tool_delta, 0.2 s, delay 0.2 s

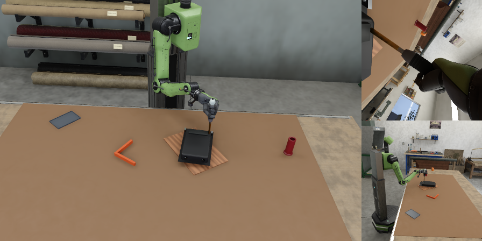R 192 965 1333, -6 6 -100, 100 4 -5, 0, tips 35 63 103, 20 37 68, 6 37 68, -9 33 62. Base. Camera 1953, 3 60 80, 100 -4 0

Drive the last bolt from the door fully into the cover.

R495500497500500500500t499502499i500507490m499509491r500508492 B500500500
